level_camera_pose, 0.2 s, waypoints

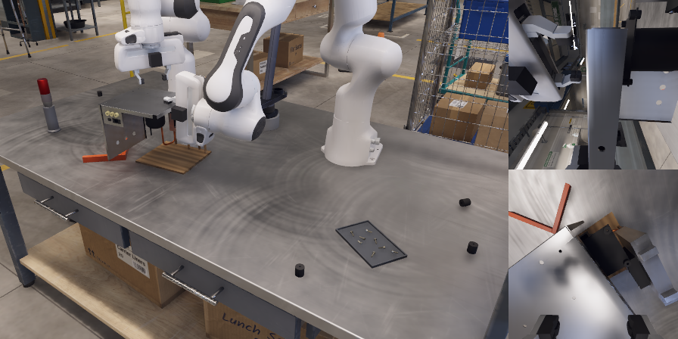R -300 385 1268, 0 100 0, 86 0 50, 60. L -241 427 1165, -90 -9 43, -8 100 3, 3. Camera 1408, 0 48 88, 100 0 0
R425596567500600500586500550060 L440607541410491543492600503003

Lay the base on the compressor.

L444608549410490542491599504000
